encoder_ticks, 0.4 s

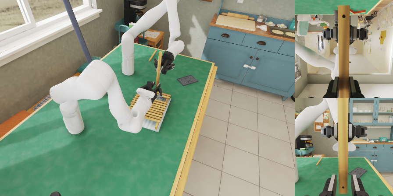R joints -20 52 -24 120 -81 72 168, 429 -35 251, -1 100 -1, 100 1 0, 24. L joints -27 45 -39 120 -82 65 -23, 427 23 329, 0 -100 0, 100 0 0, 15. Camera 678 -801 889, -26 69 -67, 91 40 5
1826,2645,1770,3415,1123,2863,3957,24,1736,2555,1605,3418,1117,2787,1781,15

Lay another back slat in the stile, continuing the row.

1841,2648,1762,3416,1104,2854,3962,24,1735,2555,1605,3418,1117,2787,1781,12
